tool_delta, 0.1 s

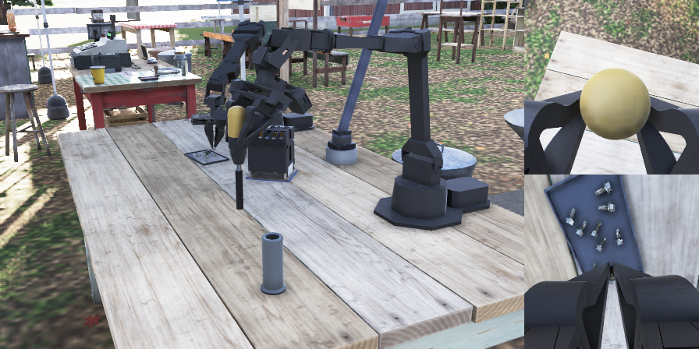R -170 475 1747, -9 99 4, 95 8 31, 4. L -52 253 975, -45 85 -29, -56 -1 83, 35. Camera 525, -1 31 95, 100 2 0

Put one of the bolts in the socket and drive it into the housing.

R500512494507506464496 L501543495495500508490
